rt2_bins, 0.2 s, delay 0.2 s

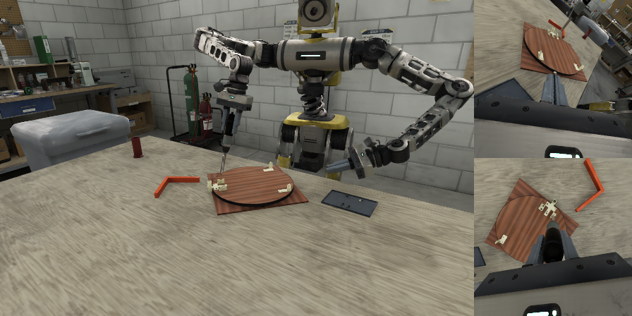R 489 -158 219, 19 -15 -97, -1 -99 15, 31. L 390 166 88, 30 -89 -34, -87 -40 29, 2. Base. Camera 1280 328 481, -80 -47 -37, -49 87 -4

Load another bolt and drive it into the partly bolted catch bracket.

0 128 128 128 128 128 128 207 129 118 131 123 109 124 255 128 128 128
